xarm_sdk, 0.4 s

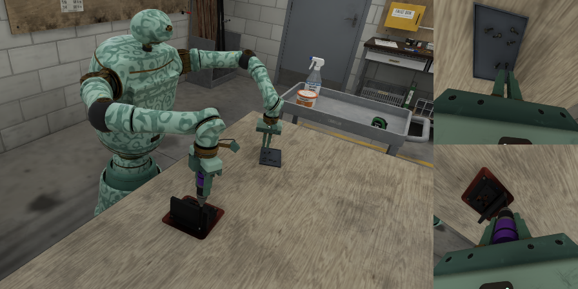R 626 -316 186, 0 0 -100, 89 -45 0, 35. L 578 285 41, 0 0 -100, -93 -36 0, 8. Base. Camera 1030 -970 784, -43 75 -50, 84 53 9
right.set_servo_cartesian([626.2, -315.7, 186.0, -179.7, 0.1, 63.4])
right.set_gripper_position(273)
left.set_servo_cartesian([577.7, 284.8, 41.2, -179.8, 0.1, -68.9])
left.set_gripper_position(59)
base.move(0.0, 0.0, 0.0)

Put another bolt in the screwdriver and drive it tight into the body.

right.set_servo_cartesian([626.5, -315.1, 176.4, -179.7, 0.1, 63.3])
right.set_gripper_position(196)
left.set_servo_cartesian([577.5, 284.9, 41.3, -179.8, 0.1, -68.9])
left.set_gripper_position(68)
base.move(-0.1, 0.0, 0.0)
